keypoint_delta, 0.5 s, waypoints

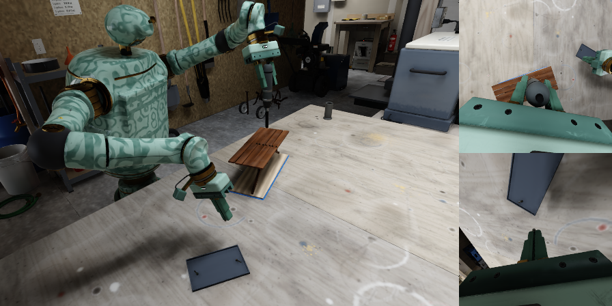R -40 506 567, 38 91 -15, -75 40 53, 2. L 111 230 864, 21 92 -34, -85 -1 -53, 31. Base. Camera 601, -3 48 87, 100 6 0

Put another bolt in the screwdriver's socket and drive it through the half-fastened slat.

R497490558553468533558472507 L500499500526500517473499484
